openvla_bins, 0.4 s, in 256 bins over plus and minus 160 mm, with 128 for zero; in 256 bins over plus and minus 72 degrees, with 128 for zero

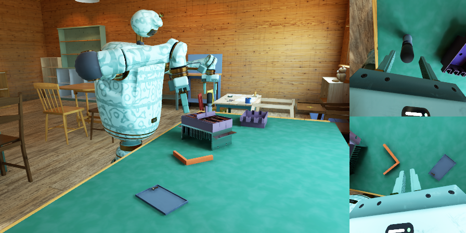R 41 -28 942, 19 95 23, 2 23 -97, 14. L 242 -167 1762, 1 98 22, 91 8 -40, 62. Base. Camera 445, -1 -97 -23

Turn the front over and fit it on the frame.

128 128 128 128 128 128 31 155 107 97 128 128 128 143 128 128 128
